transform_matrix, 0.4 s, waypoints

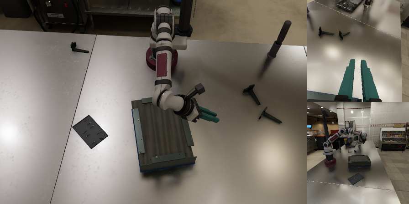R 489 214 263, -14 77 -62, 94 30 16, 13. Camera 981 36 1108, -54 -5 -84, -8 100 0
matrix: -0.307 0.942 -0.137 0.489 0.567 0.297 0.769 0.214 0.764 0.159 -0.625 0.263; gripper: 0.013

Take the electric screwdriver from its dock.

matrix: -0.530 0.808 -0.258 0.432 0.543 0.557 0.628 0.288 0.651 0.193 -0.734 0.293
